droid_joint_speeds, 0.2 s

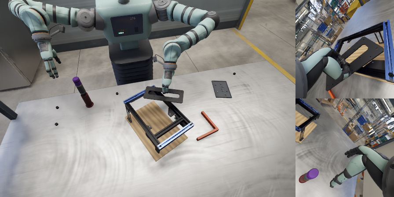R joints 51 111 -25 123 113 -75 63, 448 -356 324, 0 0 -100, 100 0 0, 81, tips 13 -10 103, 18 89 104, 3 89 105. L joints 88 60 -76 107 75 -66 77, 568 112 176, 4 -4 -100, -94 33 -5, 0, tips 15 -30 91, 16 -44 92, 6 -37 56. Torso joints 209. Base. Camera 1053 -53 744, -63 10 -77, 20 98 -4

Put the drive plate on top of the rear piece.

[0.00, 0.01, 0.00, 0.00, 0.00, 0.01, 0.00, 0.00, 0.000, 0.000, 0.000, 0.000, 0.000, 0.000, 0.000, 0.000, 0.000, 0.15, -0.38, -0.11, -0.02, -0.15, -0.76, 1.30, 1.00, 0.000, 0.000, 0.000, 0.000, 0.000, 0.000, 0.000, 0.000, 0.000, 0.000, 0.000, 0.000, 0.00]
